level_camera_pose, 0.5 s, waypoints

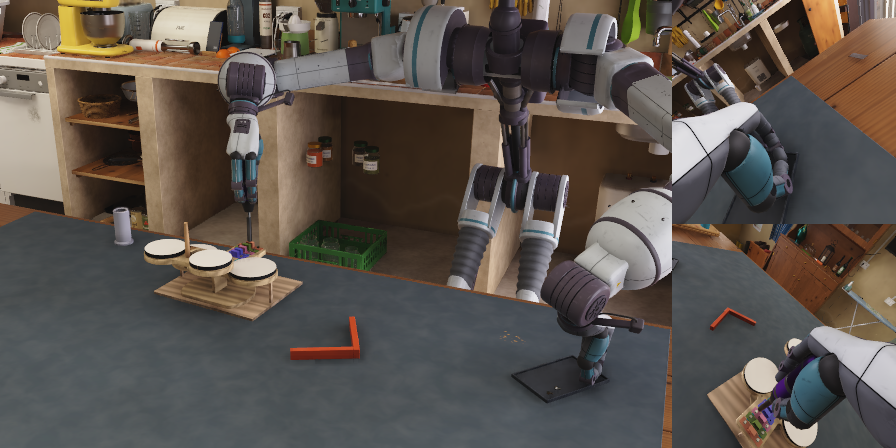R -190 570 1639, 1 100 0, -11 1 -99, 25, tips 22 36 153, 33 80 154, 9 82 154. L 469 782 1228, 4 100 1, -46 3 -89, 0, tips 24 -50 133, 28 -66 135, 9 -54 85. Base. Camera 1547, 0 37 93, 100 0 0
R453642660501600500489501401025t500500500i500500500m500500500 L617695557504600501454503411000t500500500i500500500m500500500 B500500500

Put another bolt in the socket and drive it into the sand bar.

R453642660501600500489500401010t502527491i499490497m500484493 L617693557504600501454503411000t500499500i500501500
